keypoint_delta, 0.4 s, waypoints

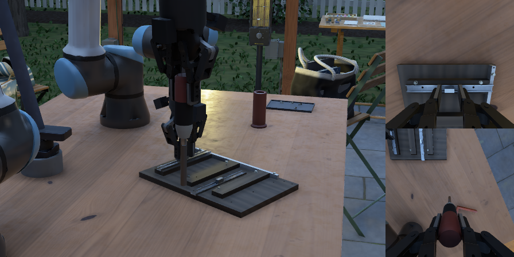R -13 255 996, 2 100 2, 72 0 -69, 31. L -17 509 1399, 0 100 1, 69 0 72, 31. Camera 1324, 0 31 95, 100 0 0

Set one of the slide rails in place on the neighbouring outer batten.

R500499500515500485485500515 L500496499497500498503500504
